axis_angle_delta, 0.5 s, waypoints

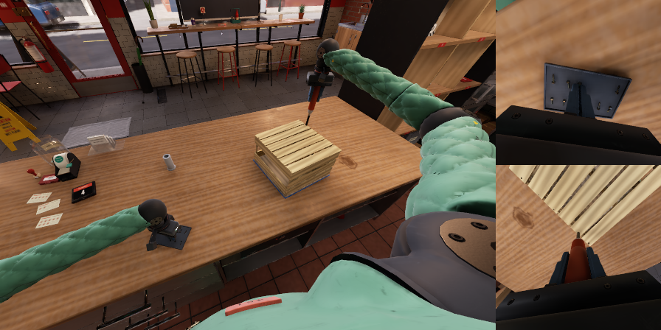R 817 -653 1104, 1 0 -100, 40 92 1, 31. L 528 158 775, 0 0 -100, 58 82 0, 2. Base. Head -21 46. Camera 138 -32 1522, 64 -25 -72, -36 -93 0

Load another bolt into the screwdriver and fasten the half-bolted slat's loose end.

right position: 0.0 0.0 -0.1; rotation: 0.06 1.00 -0.04 0.2; gripper: 2.1
left gripper: 0.0
base: 0.0 0.0 0.0
